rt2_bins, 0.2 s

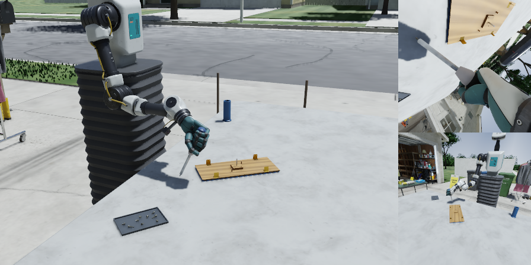R 564 -400 150, 41 -89 -21, 72 46 -51, 0, tips 36 63 103, 19 35 71, 5 34 70, -9 31 65, -22 30 64. Base. Camera 1115 -1530 692, -40 84 -35, 90 43 -1

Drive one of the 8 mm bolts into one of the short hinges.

0 136 135 136 131 108 116 255 128 128 128 128 128 128 128 128 128 128 128 128 128 128 128 128 128 128
